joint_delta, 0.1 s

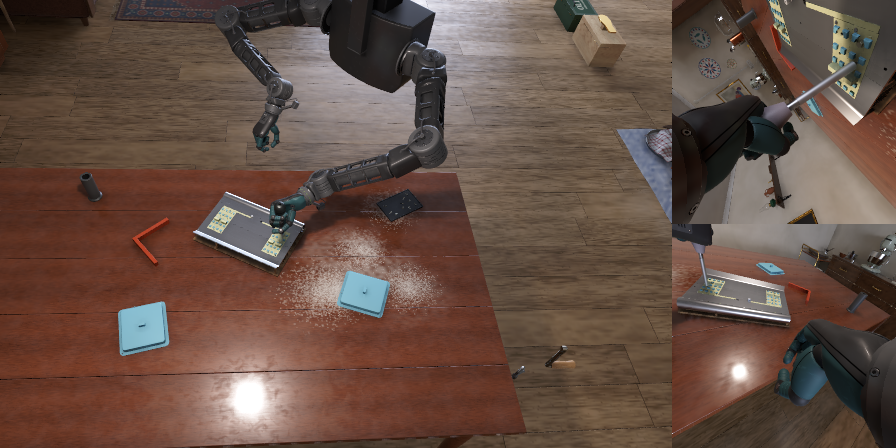R joints 62 55 -93 132 22 -69 102, 428 -107 94, 3 27 -96, 99 -13 0, 3, tips 17 34 106, 18 60 108, 7 43 74, -10 40 66. L joints 84 39 -116 91 -23 -49 33, 720 210 167, 86 50 -11, -49 87 9, 0, tips 36 -63 103, 19 -35 71, 6 -34 71, -9 -31 65. Torso joints 404. Base. Camera 1348 837 1419, -50 -33 -80, -64 77 8

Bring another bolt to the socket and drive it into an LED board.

R500500500500500500500499t500500500i499500500m500500500r500501500 L500501500504504500498500t499499499i501491485m499487488r499488486 B500500500
